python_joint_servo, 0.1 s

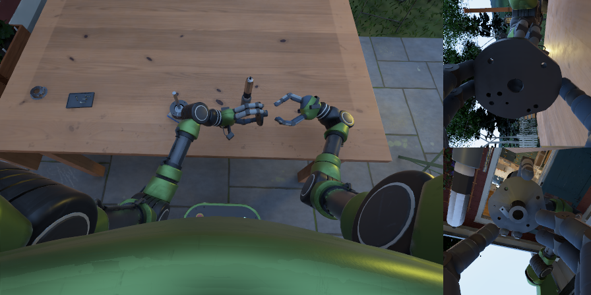R joints 28 13 63 106 -94 145, 504 -198 140, -16 99 -1, -88 -15 -45, 38, tips 0 -28 146, 12 27 146, -12 27 146. L joints -18 0 95 45 -68 -73, 490 -120 138, 16 -99 2, 12 0 -99, 78, tips 0 49 145, 12 -47 146, -12 -47 147. Torso joints 606. Base. Camera 90 1 825, 36 1 -93, 3 -100 0
right.servo_j([0.481, 0.233, 1.096, 1.846, -1.639, 2.530])
right.gripper.move(0.038)
right.move_thumb(0.000, -0.028, 0.146)
right.move_index(0.012, 0.027, 0.146)
right.move_middle(-0.012, 0.027, 0.146)
left.servo_j([-0.319, 0.005, 1.652, 0.779, -1.189, -1.273])
left.gripper.move(0.078)
left.move_thumb(0.000, 0.049, 0.145)
left.move_index(0.012, -0.047, 0.146)
left.move_middle(-0.012, -0.047, 0.147)
torso.move(0.606)
base.move(0.000, 0.000, 0.000)

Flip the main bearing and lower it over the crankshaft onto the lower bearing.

right.servo_j([0.474, 0.223, 1.109, 1.847, -1.631, 2.532])
right.move_thumb(0.000, -0.028, 0.145)
left.servo_j([-0.319, 0.004, 1.654, 0.779, -1.190, -1.272])
left.gripper.move(0.064)
left.move_thumb(0.000, 0.015, 0.139)
left.move_index(0.012, -0.020, 0.143)
left.move_middle(-0.012, -0.021, 0.144)
